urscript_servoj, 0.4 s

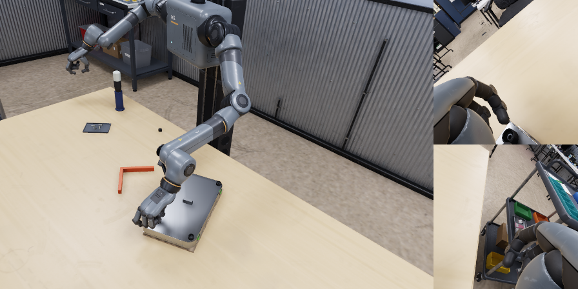R joints -32 78 1 120 36 -42 53, 449 -470 133, 0 0 -100, 97 -24 0, 15, tips 17 25 107, 26 68 109, 6 43 75, -13 41 67. L joints 15 46 -7 68 47 -46 2, 601 550 47, 2 -1 -100, -99 -15 -2, 12, tips 17 -27 107, 26 -66 109, 6 -44 71, -13 -40 64. Torso joints 697. Base. Camera 923 1168 848, -55 -60 -57, -77 63 9
servoj([-0.5533, 1.3566, 0.0225, 2.0922, 0.6323, -0.7382, 0.9286]) # right
rq_move(216) # right
set_thumb([0.017, 0.025, 0.107]) # right
set_index([0.026, 0.068, 0.109]) # right
set_middle([0.006, 0.043, 0.075]) # right
set_ring([-0.013, 0.041, 0.067]) # right
servoj([0.2560, 0.8109, -0.1180, 1.1802, 0.8160, -0.7994, 0.0300]) # left
rq_move(224) # left
set_thumb([0.017, -0.027, 0.107]) # left
set_index([0.026, -0.066, 0.109]) # left
set_middle([0.006, -0.044, 0.071]) # left
set_ring([-0.013, -0.040, 0.064]) # left
set_torso([0.697])
set_base([0.000, 0.000, 0.0000])

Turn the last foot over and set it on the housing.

servoj([-0.5518, 1.3569, 0.0212, 2.0917, 0.6325, -0.7386, 0.9287]) # right
set_thumb([0.017, 0.024, 0.107]) # right
servoj([0.2428, 0.8327, -0.1004, 1.2314, 0.8173, -0.8388, 0.0508]) # left
rq_move(216) # left
set_thumb([0.017, -0.025, 0.107]) # left
set_index([0.026, -0.068, 0.109]) # left
set_middle([0.006, -0.044, 0.074]) # left
set_ring([-0.013, -0.041, 0.066]) # left
set_base([0.000, 0.000, 0.0001])
